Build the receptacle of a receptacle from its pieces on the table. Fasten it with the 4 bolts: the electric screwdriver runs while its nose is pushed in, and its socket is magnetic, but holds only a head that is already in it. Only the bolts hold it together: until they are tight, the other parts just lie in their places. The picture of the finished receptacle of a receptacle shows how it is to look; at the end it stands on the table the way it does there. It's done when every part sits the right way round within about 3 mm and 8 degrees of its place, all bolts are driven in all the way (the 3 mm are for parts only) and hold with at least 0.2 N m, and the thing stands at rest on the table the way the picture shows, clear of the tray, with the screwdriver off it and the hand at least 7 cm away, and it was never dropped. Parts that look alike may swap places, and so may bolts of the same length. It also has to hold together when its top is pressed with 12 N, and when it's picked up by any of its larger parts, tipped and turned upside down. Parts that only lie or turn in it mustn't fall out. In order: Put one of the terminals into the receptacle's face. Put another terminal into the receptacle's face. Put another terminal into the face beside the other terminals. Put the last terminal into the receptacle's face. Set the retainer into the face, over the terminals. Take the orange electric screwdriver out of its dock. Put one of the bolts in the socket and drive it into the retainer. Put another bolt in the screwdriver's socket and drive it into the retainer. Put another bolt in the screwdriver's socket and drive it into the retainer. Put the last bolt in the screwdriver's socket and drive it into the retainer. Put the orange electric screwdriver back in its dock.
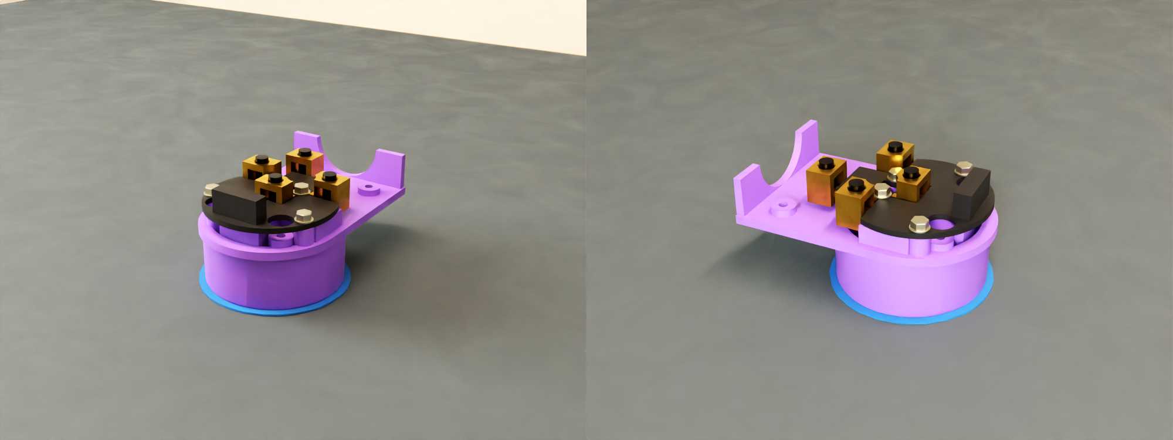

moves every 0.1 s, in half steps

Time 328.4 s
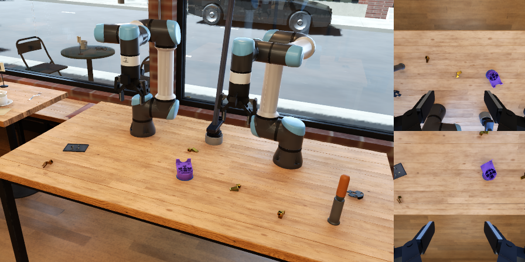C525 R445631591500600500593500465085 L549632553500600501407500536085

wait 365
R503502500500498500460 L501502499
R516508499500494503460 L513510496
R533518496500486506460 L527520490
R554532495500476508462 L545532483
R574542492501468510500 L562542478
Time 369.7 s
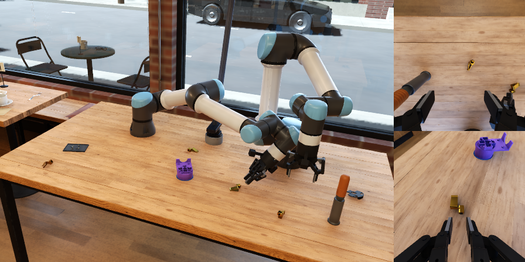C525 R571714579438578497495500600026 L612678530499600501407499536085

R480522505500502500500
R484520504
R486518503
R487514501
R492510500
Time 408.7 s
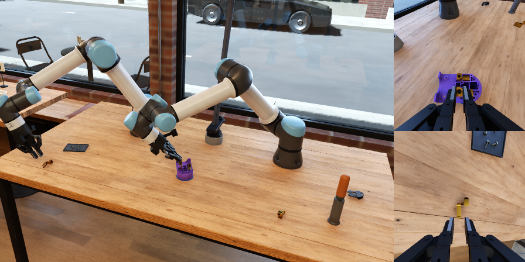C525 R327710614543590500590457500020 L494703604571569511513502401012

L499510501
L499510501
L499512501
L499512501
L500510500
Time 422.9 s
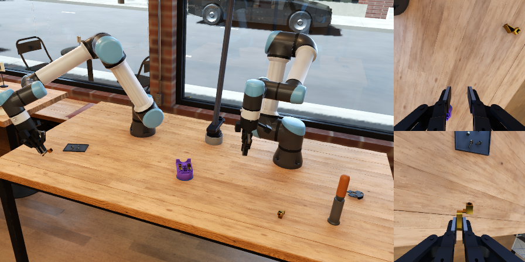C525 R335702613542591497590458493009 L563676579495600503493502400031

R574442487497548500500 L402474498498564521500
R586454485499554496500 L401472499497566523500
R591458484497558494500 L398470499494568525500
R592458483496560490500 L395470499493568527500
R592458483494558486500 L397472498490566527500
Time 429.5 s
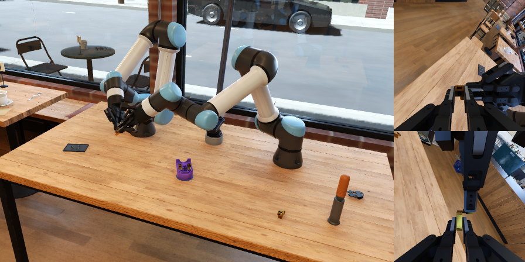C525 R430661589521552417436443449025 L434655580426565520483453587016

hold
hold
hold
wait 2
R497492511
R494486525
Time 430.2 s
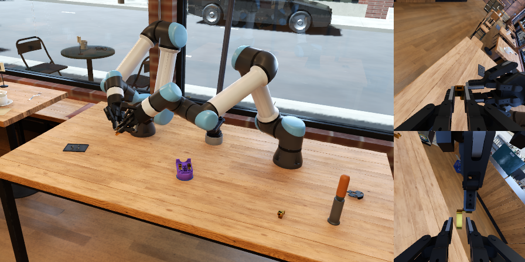C525 R429660591521551417436443449024 L434655580426565520483453587016

R491482545507500501500 L511496500497502500500
R490482558514500503500 L527496502493506499500
R494498562525500506500 L542506509482518493500
R501522561538500510500 L552526519472530488500
R508532559548500512500 L563536528465542487500
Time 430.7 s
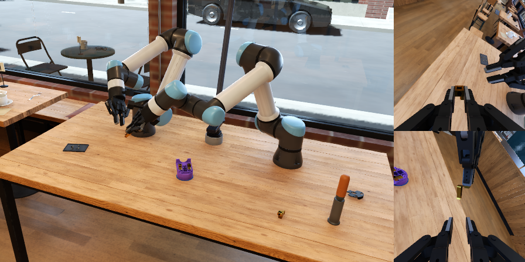C525 R428661607518569430439452437024 L445658583433571521497469595016

R508538557552502513500 L569544530462548484500
R507538555552500513500 L573546532462550484500
R505538557552500513500 L575546533465552484500
R505540557552500513500 L575544533466556483500
R507540555552500513500 L575544533469558483500
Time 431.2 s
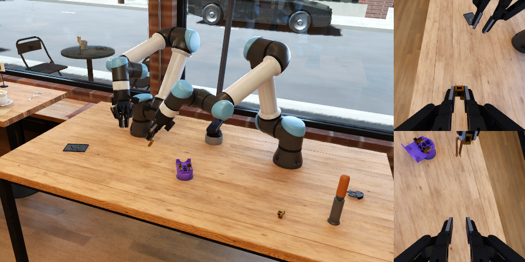C525 R430672622508595469443479421024 L465671592454586523544499590016

R507534550549500513500 L573544532473558484500
R505530545544500513500 L573544532476560484500
R502524534532500510500 L575544533480562483500
R501516521524500507500 L575544533483564483500
R500508508 L570544532486562486500
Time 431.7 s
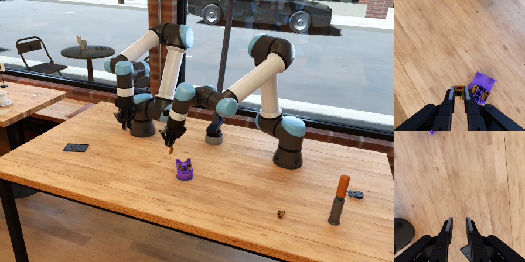C525 R431678632500600499444499417024 L485683601480595525586505551016

R500504503504500501500 L570548532489562486500
L562556529493556487500
L549560522496544490500
L530552513499526493500
L511538506
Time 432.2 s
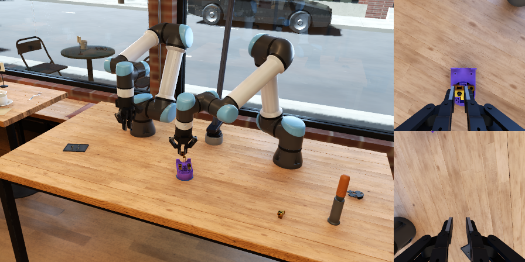C525 R431678632500600499444499417024 L498697608497597525599499513016

L503520500
L500506500500500500500
L500500500
L500500500
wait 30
L500502500
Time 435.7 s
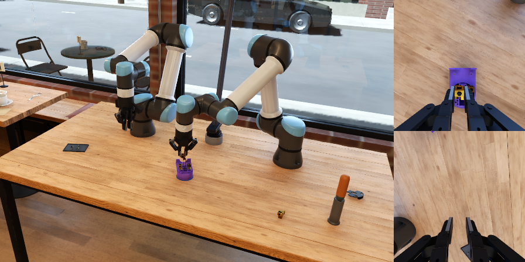C525 R431678632499600499444499417024 L498699608498597525599499513016

L501504501499502501500
L501506501
L500506500499500501500
L500506500
L500506500
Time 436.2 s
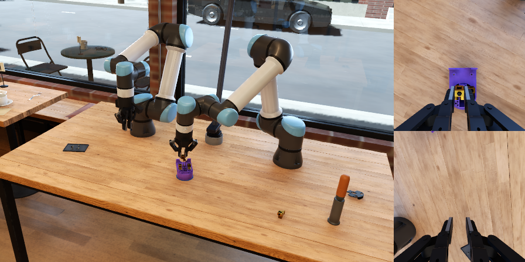C525 R431678632499600499444499417024 L499700608497597524599500512016

L500504500
L501502499
L500502497
L500502497
L500502500496500499500
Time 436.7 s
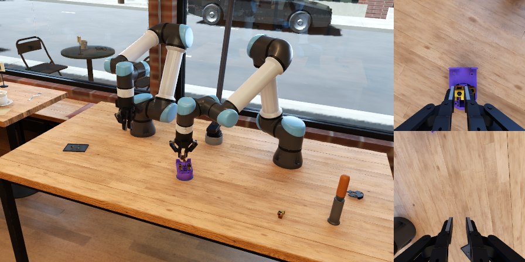C525 R431678632499600499444499417024 L499701607497597525599500512016

L500504503489500497500
L500504506484500498500
L500506508484500498500
L499506507484500498500
L499506507484500498500
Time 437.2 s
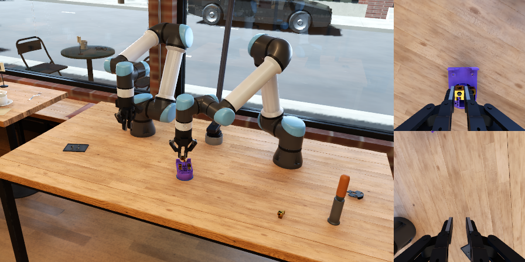C525 R431678632499600499444499417024 L498702609499599511599500512016

L500506508484500498500
L500506508484500498500
L500508506489500500500
L499510504493500499500
L499510501
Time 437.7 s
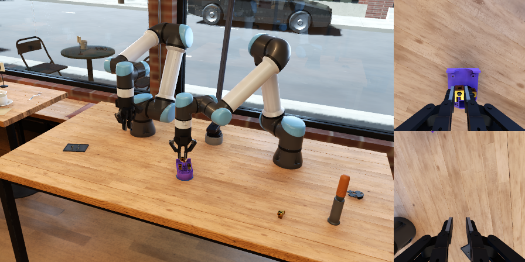C525 R431678632499600499444499417024 L498705611500600500599500512016

L500510500
L500512500
L500512500
L500510500
L500510500
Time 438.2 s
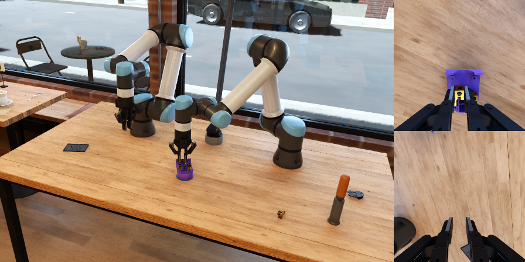C525 R431678632499600499444499417024 L498708611500600500599499512016

L500510500
L500508500
L500508500
L500508500
L500506500
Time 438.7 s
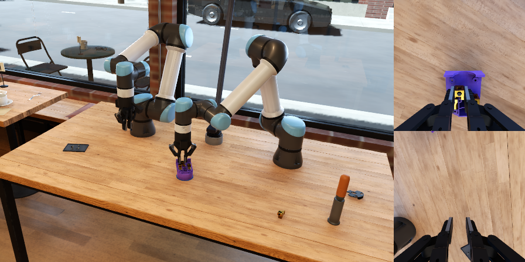C525 R431678632499600499444499417024 L498710611500600500599499512016

L499504501
L500502500
L501502501
hold
L500502500
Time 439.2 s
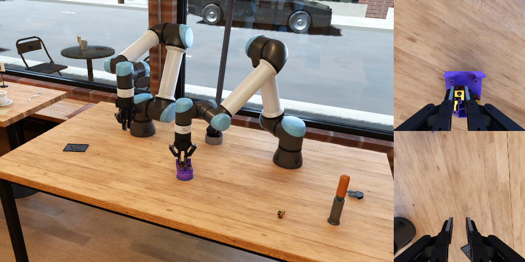C525 R431678632499600499444499417024 L498711611500600500599500512016

L500504500
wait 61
L500504500500500500515
L500504500500500500506
hold
hold
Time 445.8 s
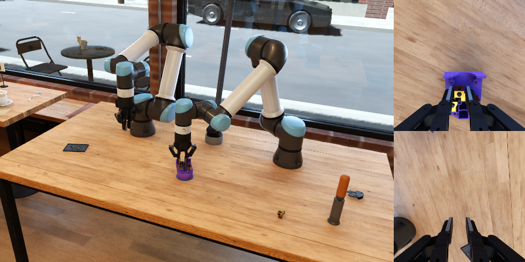C525 R431678632499600499444499417024 L498711611500600500599500512022

hold
hold
L500490500
L500474500
L500454500
L501436501
